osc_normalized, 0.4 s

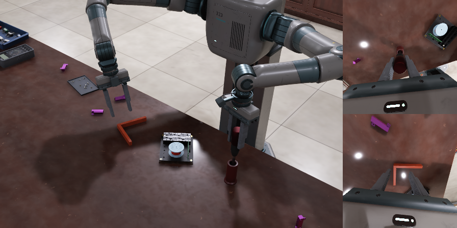R 625 -183 80, 4 32 -95, -88 46 12, 65. L 599 353 191, 0 1 -100, -23 -97 -1, 37. Base. Camera 1709 943 1217, -63 -50 -60, -63 77 2

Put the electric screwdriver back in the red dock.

[-0.007, -0.530, -0.038, -0.278, 0.088, -0.336, -0.01, 0.000, -0.001, -0.212, 0.000, 0.000, 0.000, 0.57, 0.000, 0.000, 0.000]
